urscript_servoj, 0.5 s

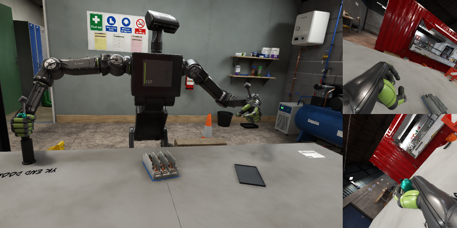R joints 35 86 -92 71 60 76 115, 395 -507 181, 46 88 11, 87 -47 13, 0, tips 35 64 103, 20 38 67, 6 37 67, -9 33 63, -22 31 60. L joints -18 50 25 107 113 -46 8, 433 337 211, 25 -88 -41, -97 -19 -18, 9, tips 18 -30 106, 18 -64 108, 6 -44 74, -10 -40 66, -21 -39 60. Torso joints 402. Base. Camera 1237 -176 441, -94 22 -25, 21 98 6
servoj([0.6057, 1.5011, -1.5983, 1.2474, 1.0387, 1.3331, 2.0141]) # right
rq_move(255) # right
set_thumb([0.035, 0.064, 0.103]) # right
set_index([0.020, 0.038, 0.067]) # right
set_middle([0.006, 0.037, 0.067]) # right
set_ring([-0.009, 0.033, 0.063]) # right
set_little([-0.022, 0.031, 0.060]) # right
servoj([-0.3136, 0.8791, 0.4437, 1.8698, 1.9643, -0.8061, 0.1374]) # left
rq_move(230) # left
set_thumb([0.018, -0.030, 0.106]) # left
set_index([0.018, -0.064, 0.108]) # left
set_middle([0.006, -0.044, 0.074]) # left
set_ring([-0.010, -0.040, 0.066]) # left
set_little([-0.021, -0.039, 0.060]) # left
set_torso([0.402])
set_base([0.000, 0.000, 0.0000])

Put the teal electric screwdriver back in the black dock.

servoj([0.6050, 1.5018, -1.5962, 1.2466, 1.0349, 1.3299, 2.0137]) # right
set_thumb([0.034, 0.064, 0.102]) # right
set_index([0.020, 0.046, 0.056]) # right
set_middle([0.006, 0.046, 0.058]) # right
set_ring([-0.010, 0.043, 0.053]) # right
set_little([-0.021, 0.039, 0.048]) # right
set_thumb([0.017, -0.030, 0.107]) # left
set_index([0.017, -0.064, 0.108]) # left
set_middle([0.006, -0.043, 0.074]) # left
set_base([0.000, 0.000, 0.0003])
